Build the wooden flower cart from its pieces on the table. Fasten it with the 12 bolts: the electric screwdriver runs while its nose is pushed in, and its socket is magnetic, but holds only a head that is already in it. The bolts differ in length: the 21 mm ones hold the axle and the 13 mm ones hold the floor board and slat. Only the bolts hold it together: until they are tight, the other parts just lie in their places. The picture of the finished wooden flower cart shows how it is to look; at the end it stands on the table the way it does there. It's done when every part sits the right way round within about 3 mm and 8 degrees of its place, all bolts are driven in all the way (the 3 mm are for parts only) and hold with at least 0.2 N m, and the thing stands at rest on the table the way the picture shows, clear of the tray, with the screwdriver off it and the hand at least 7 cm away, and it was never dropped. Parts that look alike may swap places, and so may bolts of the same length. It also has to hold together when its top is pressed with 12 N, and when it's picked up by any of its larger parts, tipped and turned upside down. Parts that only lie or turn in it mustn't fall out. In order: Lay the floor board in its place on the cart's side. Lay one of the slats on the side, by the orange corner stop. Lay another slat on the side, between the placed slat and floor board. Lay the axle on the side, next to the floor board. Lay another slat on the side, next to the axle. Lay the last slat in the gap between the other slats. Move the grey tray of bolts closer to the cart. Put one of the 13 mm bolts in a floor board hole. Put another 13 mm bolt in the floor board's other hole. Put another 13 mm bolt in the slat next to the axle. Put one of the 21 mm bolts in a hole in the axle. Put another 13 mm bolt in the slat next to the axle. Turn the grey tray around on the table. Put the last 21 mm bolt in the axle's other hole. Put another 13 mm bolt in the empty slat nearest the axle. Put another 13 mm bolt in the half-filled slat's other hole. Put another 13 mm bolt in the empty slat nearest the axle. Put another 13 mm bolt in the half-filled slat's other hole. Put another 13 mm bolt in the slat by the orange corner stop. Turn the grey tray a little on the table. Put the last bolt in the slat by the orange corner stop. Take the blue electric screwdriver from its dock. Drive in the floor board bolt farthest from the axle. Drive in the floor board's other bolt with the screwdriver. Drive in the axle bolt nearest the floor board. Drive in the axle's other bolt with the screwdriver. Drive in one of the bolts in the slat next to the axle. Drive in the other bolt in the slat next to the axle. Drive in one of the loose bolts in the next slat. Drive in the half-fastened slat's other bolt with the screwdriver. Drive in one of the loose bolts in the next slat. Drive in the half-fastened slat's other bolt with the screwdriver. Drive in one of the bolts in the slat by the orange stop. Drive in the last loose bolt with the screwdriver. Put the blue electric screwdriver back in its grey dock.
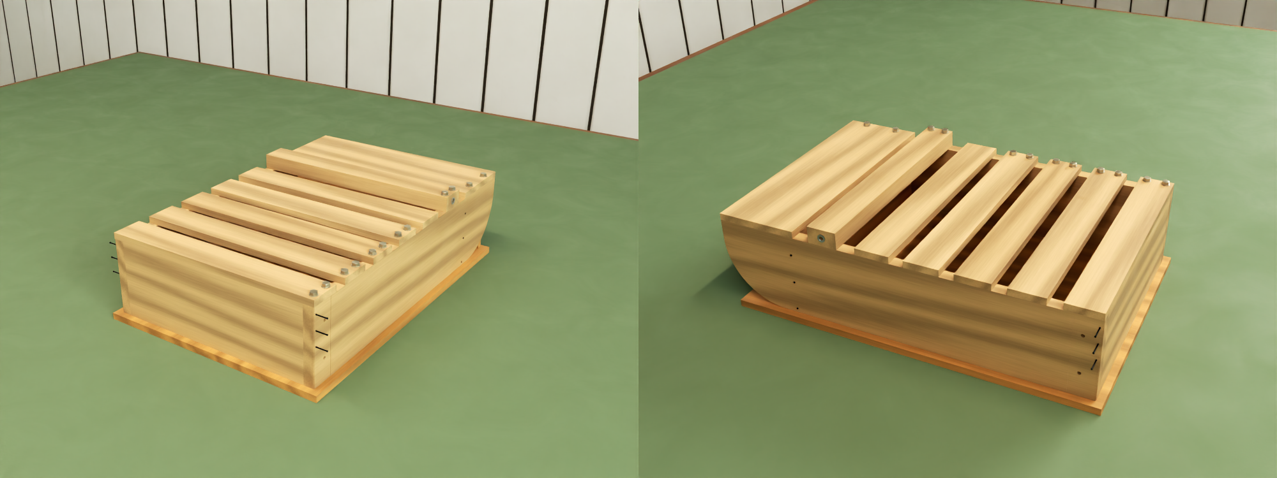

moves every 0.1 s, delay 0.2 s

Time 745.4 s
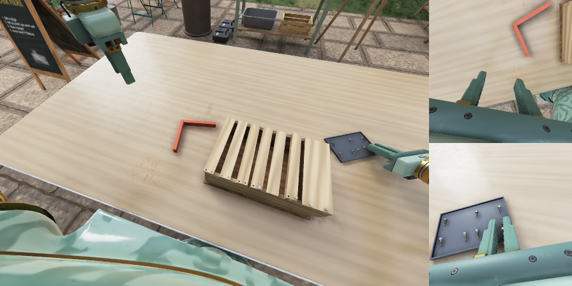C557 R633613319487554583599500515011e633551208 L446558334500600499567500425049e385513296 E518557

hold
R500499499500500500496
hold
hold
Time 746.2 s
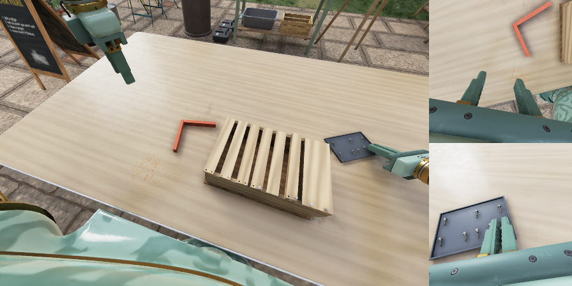C557 R632613319487555583599500515006e633551208 L446558334500600499567500425049e385513296 E518557

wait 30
R500498500
R500496500
R498491499499500500500
R493485497498500499500
R486480495496500499500
R479478493493500499500
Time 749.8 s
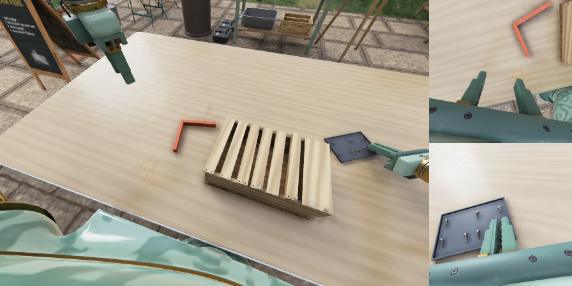C557 R632610318488555582599500515006e633548207 L446558334500600499567500425049e385513296 E518557

R472478491490500498500
R465478488487500497500
R458477486484500497500
R454476485483500497500
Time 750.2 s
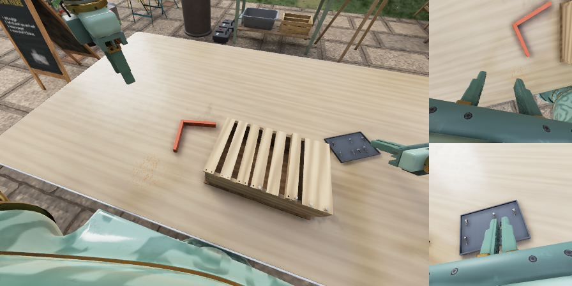C557 R622601315489565575599499515006e634541205 L446558334500600499567500425049e385513296 E518557

R451478484483500496500e501487520
R451480484482500496500
R451482484481500497500
R450484482481499497500
